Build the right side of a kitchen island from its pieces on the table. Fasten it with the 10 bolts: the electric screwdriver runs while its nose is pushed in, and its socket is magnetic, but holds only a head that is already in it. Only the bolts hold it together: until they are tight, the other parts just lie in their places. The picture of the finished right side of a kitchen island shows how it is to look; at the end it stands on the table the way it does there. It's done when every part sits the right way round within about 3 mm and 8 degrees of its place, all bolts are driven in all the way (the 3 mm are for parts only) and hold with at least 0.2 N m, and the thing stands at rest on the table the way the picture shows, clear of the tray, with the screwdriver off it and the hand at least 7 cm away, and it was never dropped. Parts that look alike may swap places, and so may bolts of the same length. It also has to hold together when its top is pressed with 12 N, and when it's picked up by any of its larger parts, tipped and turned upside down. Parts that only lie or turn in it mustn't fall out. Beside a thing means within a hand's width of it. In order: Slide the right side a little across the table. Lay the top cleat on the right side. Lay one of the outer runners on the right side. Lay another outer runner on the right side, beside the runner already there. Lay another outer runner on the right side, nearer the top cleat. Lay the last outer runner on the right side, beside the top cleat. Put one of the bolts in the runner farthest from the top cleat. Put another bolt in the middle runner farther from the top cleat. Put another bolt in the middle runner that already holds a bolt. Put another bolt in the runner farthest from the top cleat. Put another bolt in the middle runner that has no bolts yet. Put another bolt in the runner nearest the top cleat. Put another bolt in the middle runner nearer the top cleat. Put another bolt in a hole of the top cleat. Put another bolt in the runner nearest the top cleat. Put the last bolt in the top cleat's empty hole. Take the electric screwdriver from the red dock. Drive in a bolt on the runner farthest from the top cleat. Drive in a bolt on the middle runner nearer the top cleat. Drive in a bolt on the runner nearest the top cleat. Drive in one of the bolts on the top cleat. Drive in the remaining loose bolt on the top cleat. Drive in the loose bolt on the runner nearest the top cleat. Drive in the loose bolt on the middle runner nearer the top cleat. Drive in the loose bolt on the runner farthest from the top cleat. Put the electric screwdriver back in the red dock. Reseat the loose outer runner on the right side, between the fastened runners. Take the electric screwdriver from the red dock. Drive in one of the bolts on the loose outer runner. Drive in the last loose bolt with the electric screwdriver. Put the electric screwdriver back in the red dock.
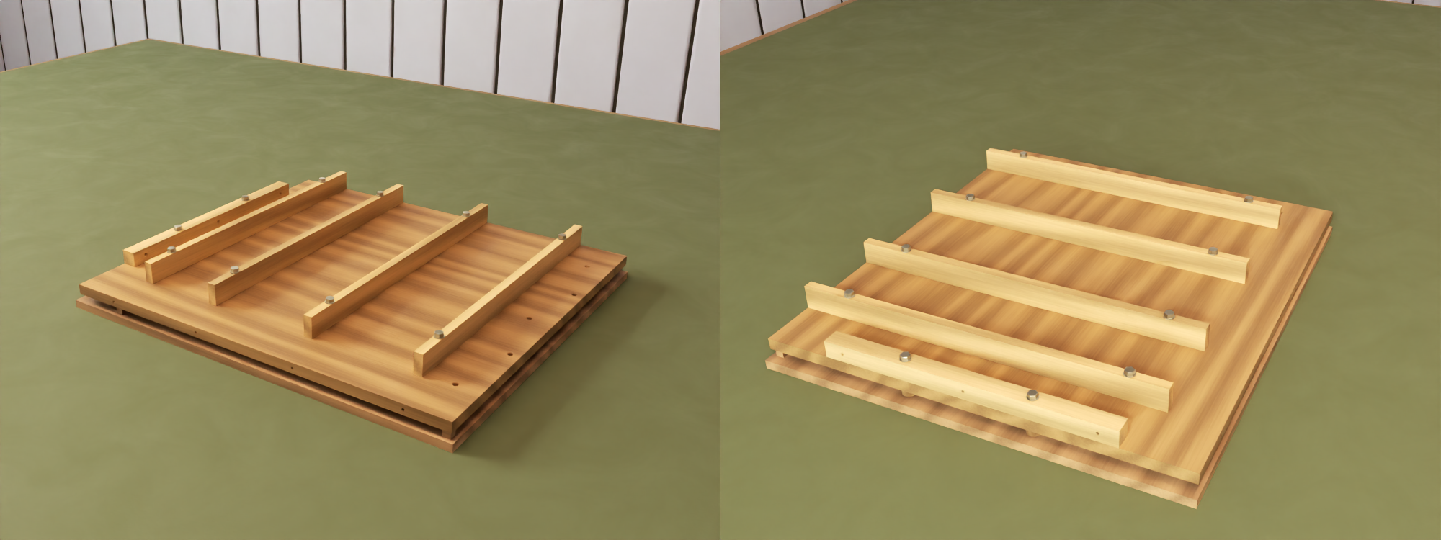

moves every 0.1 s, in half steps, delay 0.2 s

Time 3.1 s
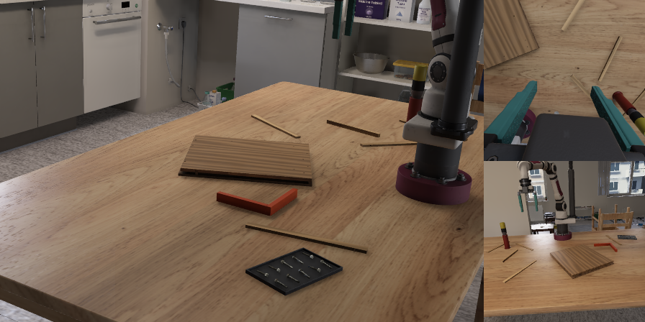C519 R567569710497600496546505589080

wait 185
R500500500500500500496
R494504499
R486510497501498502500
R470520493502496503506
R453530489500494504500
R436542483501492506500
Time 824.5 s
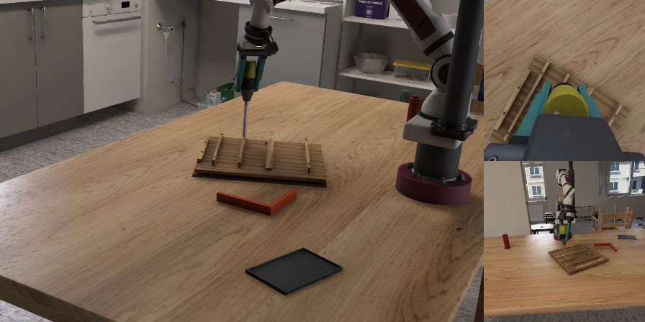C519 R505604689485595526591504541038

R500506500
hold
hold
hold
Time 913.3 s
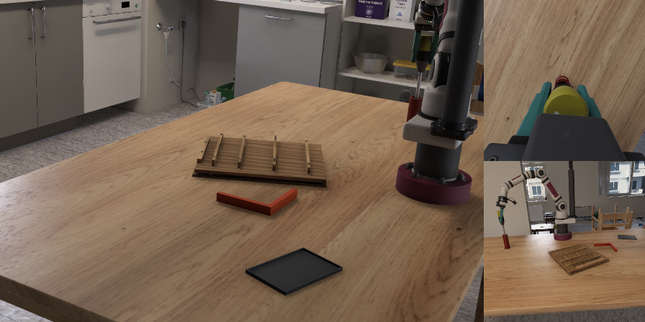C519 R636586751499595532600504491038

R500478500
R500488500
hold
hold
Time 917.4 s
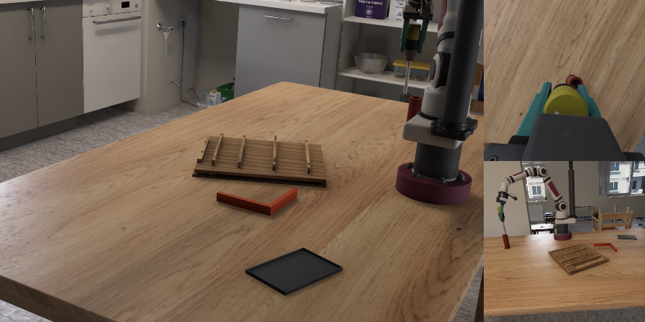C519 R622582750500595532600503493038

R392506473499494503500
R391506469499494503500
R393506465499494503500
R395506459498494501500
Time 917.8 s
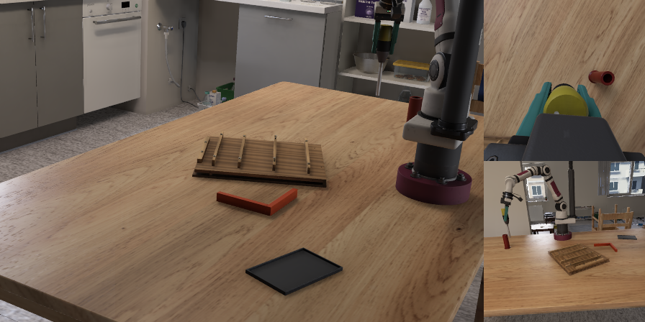C519 R599583745498595532600503497038

R396506454499494503500
R399506447499494503500
R401508443499494503500
R405508439498494501500
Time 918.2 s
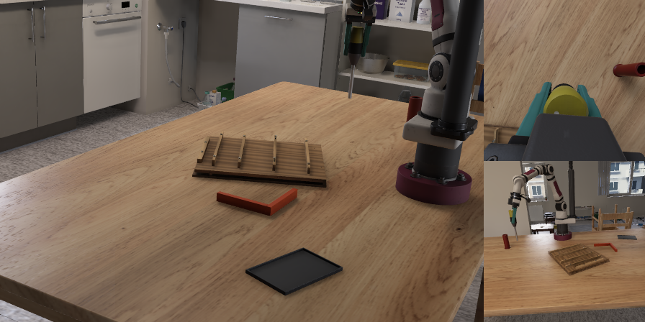C519 R578585736497595532600503501038

R409508434498492501500
R415508428498492501500
R419508423499494503500
R422508419499494503500
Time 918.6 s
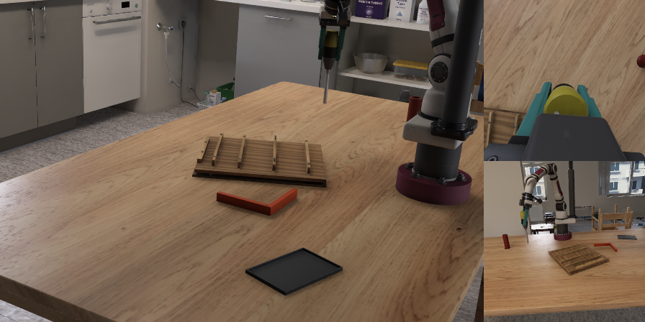C519 R559587722496595532600503505038

R426508414498494501500
R430508409498494501500
R438508407498494501500
R443508404498492501500
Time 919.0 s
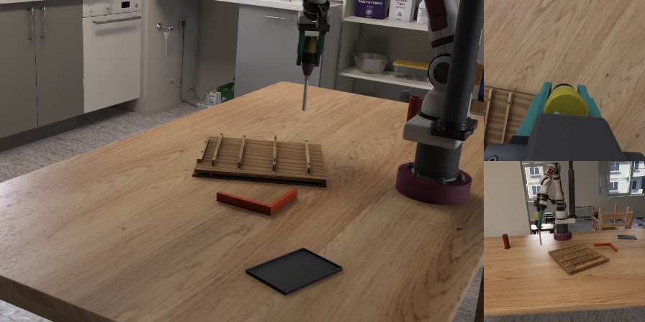C519 R544589705494594532600503509038

R446508402498492501500
R451508398497494502500
R456508395497494502500
R464508393497494499500
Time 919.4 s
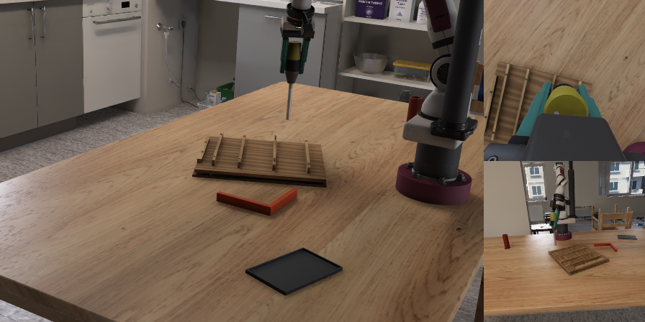C519 R532591685493594532599503514038

R470510391497494499500
R476510390498492501500
R482510391498492501500
R488510401497494499500
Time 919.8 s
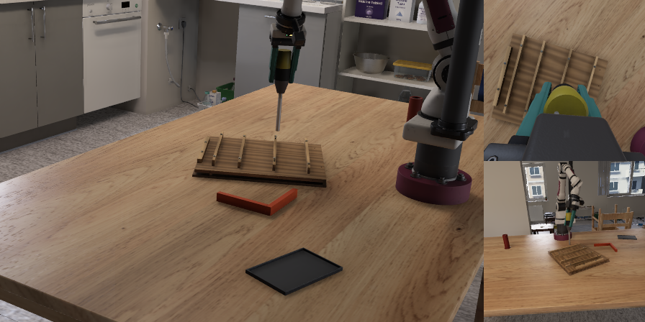C519 R526593663491594532598503518038

R495512416497496499500
R499512437
R500510458497498499500
R501508478497498499500
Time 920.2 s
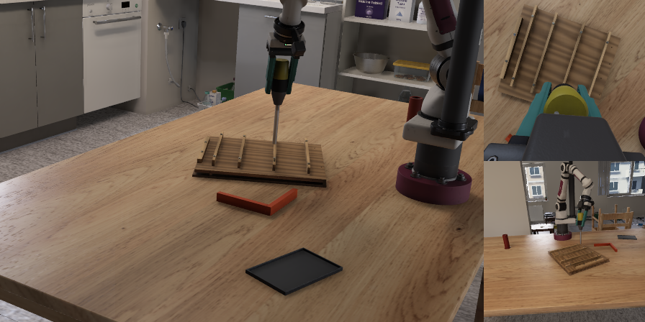C519 R524595645490594532598503521038

R500506493
hold
R500500500
hold
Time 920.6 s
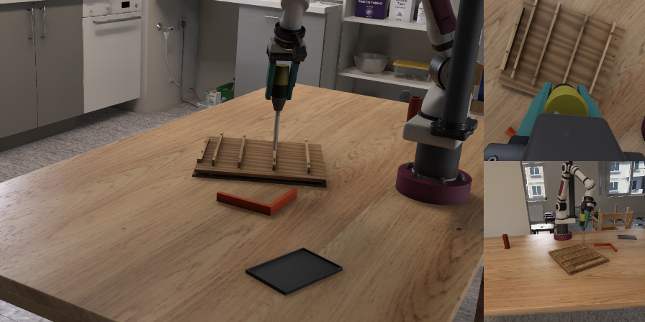C519 R524597642490595531597503522038

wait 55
R502502499
R502506499
R501510497
R501510497
R501510497
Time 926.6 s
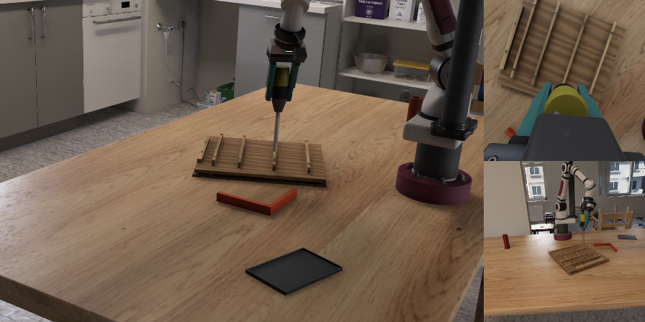C519 R524598642490595531597503522038

R501510497
hold
R500502500
hold
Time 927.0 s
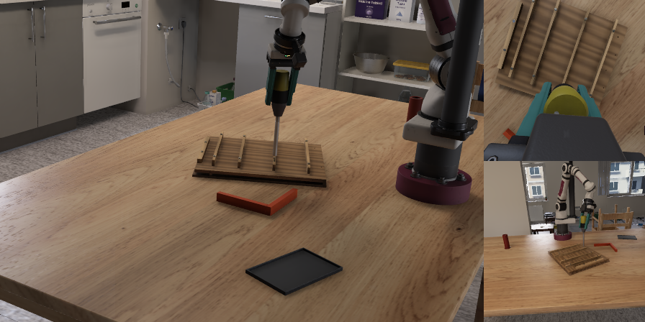C519 R524600642490595531597503522038

hold
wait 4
R500502500
hold
R502502499
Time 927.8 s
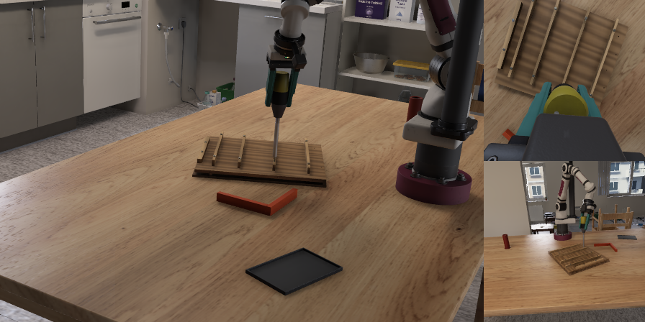C519 R524601642490595531597503522038

hold
R500500500
hold
hold
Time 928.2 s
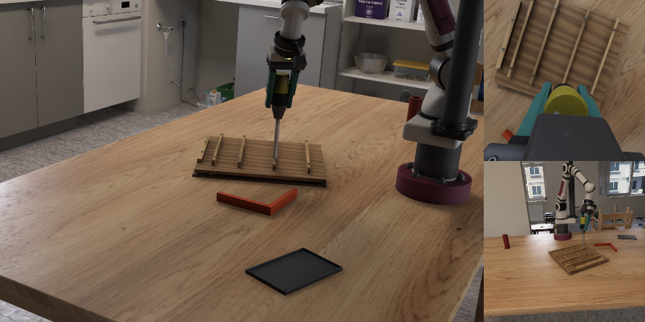C519 R525601642490595531597503522038

R500500500
hold
R500502500
R500502500
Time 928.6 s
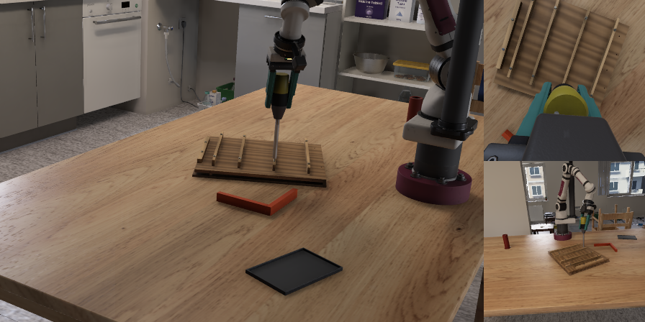C519 R524602642490595531597503522038

R500504500
R500506500
R500506500
R502506499
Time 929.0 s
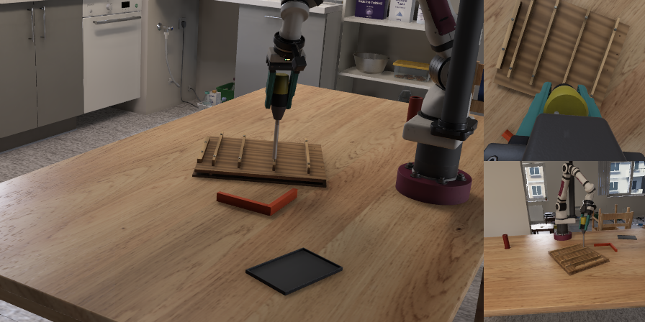C519 R524602642490595531597503522038

hold
R500506500
hold
hold
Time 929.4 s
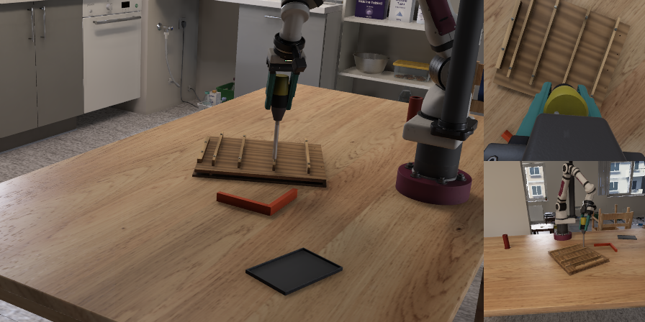C519 R524602642490595531597503522038

hold
hold
hold
hold
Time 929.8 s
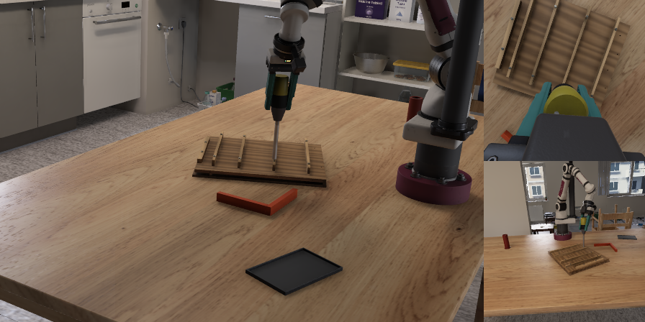C519 R524603642490595531597503522038

hold
R501506502
hold
hold
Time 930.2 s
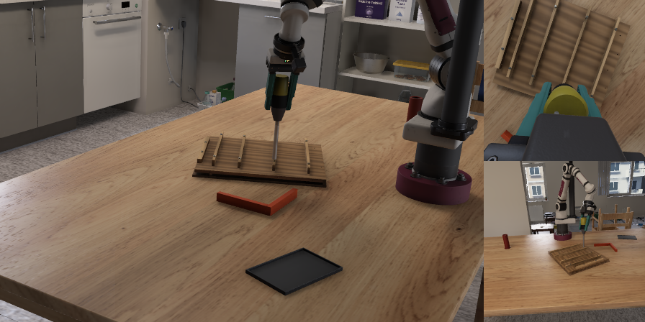C519 R524603642490595531597503522038

hold
hold
hold
R500506500
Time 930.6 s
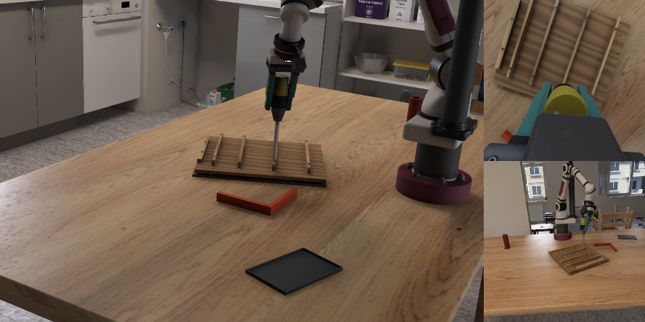C519 R524603642490595531597503522038

hold
hold
hold
hold
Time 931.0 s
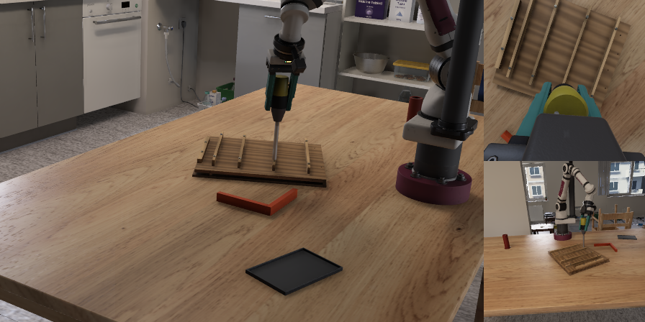C519 R524603642490595531597503522038

hold
hold
hold
hold
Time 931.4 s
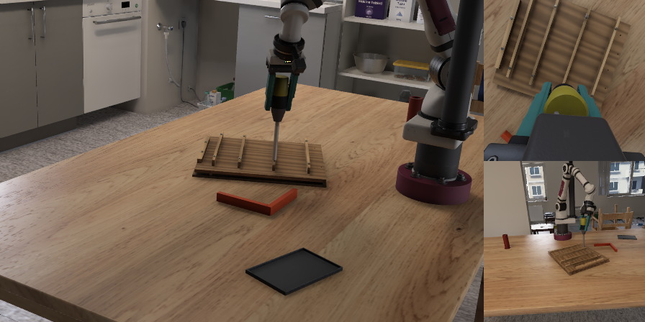C519 R524603642490595531597503522038

hold
R500506500
hold
hold
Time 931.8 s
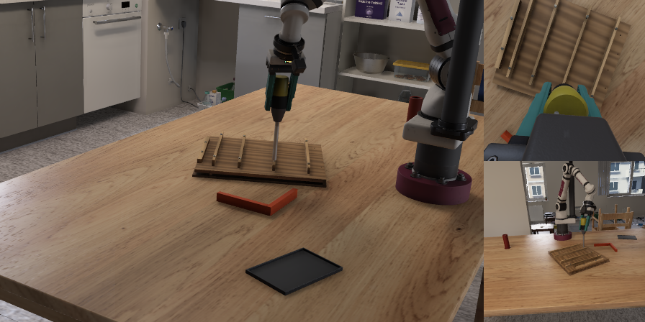C519 R524603642490595531597503522038

hold
hold
hold
hold
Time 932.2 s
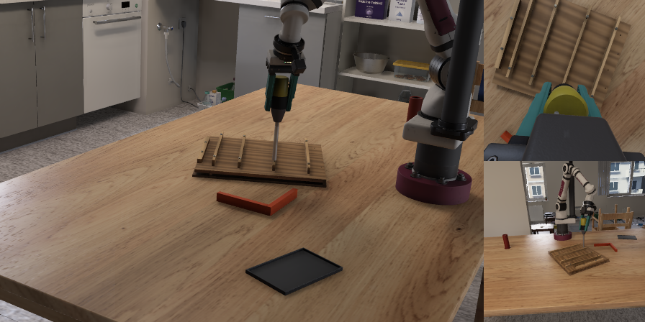C519 R524603642490595531597503522038

hold
hold
hold
R500506500
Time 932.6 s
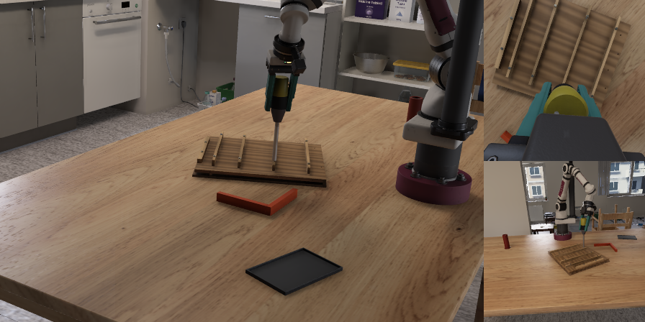C519 R524603642490595531597503522038

hold
hold
hold
hold
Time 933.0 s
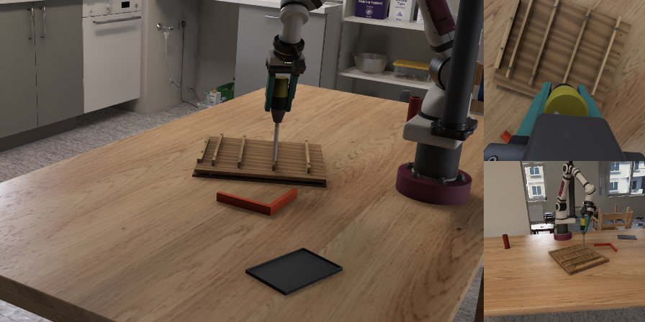C519 R524604642490595531597503522038

hold
hold
hold
R500506500
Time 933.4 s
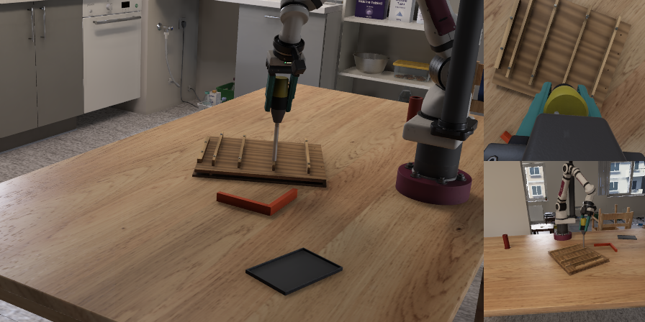C519 R524604642490595531597503522038

hold
hold
hold
hold
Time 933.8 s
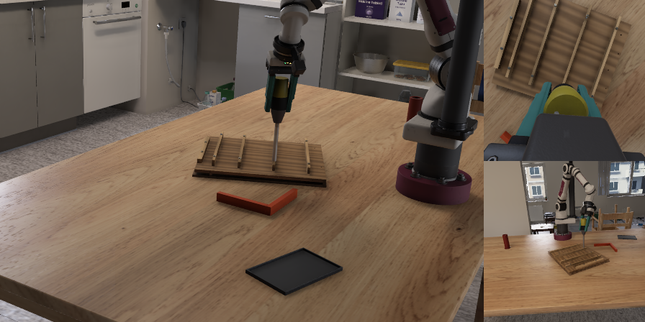C519 R524604642490595531597503522038

hold
R501506502
hold
hold
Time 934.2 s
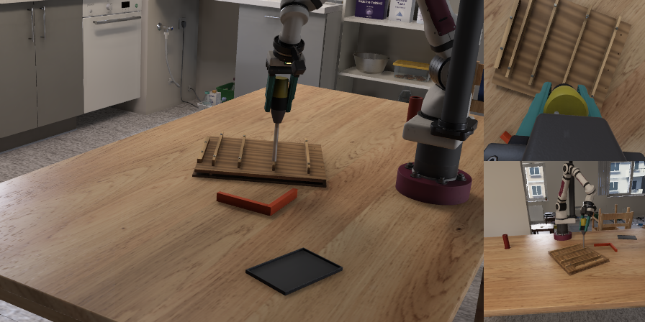C519 R524604642490595531597503522038

hold
hold
hold
hold
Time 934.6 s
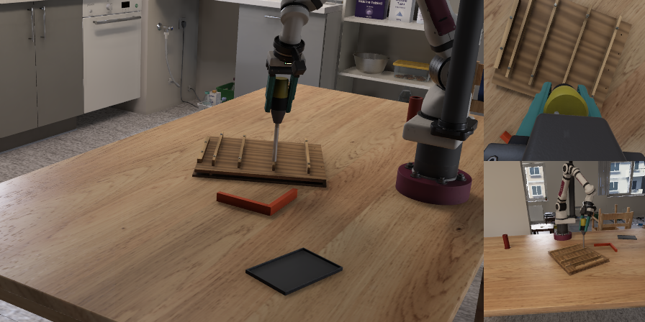C519 R524604642490595531597503523038

R500506500
hold
hold
hold
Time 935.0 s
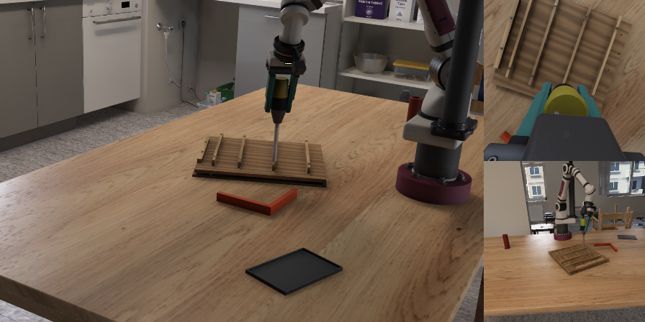C519 R524604642490595531597503522038

hold
hold
hold
hold
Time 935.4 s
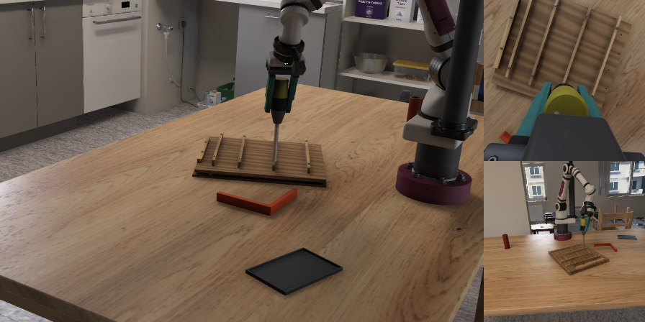C519 R524604642490595531597503522038

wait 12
R500504500500498500500
R500502500500496500500
R500500500500494500500
R500498500
R500496500500496500500
R500492500
